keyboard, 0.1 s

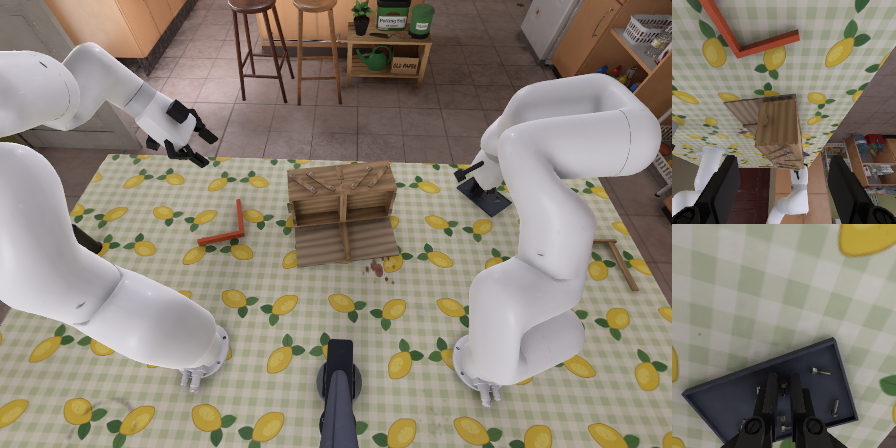R 452 763 643, 0 100 0, -23 0 97, 11. L -325 540 582, 57 82 -2, 4 0 100, 75. Camera 796, 0 83 55, 100 0 0

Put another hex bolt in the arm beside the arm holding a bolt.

R> f1
